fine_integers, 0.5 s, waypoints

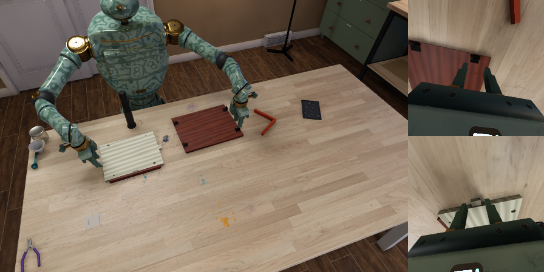R 595 -280 36, 0 21 -98, -100 -3 0, 40. L 615 410 74, -2 1 -100, 100 2 -2, 36. Base. Camera 1465 -44 1030, -64 21 -74, 32 95 -1
59484,-28001,3642,-21435,20767,2251,4008,61505,40973,7352,-21875,-22282,47,3642,0,0,0

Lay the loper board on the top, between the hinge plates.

59526,-28416,6830,-22532,21854,76,4008,61509,40981,7337,-21876,-22283,48,3642,2,18,0
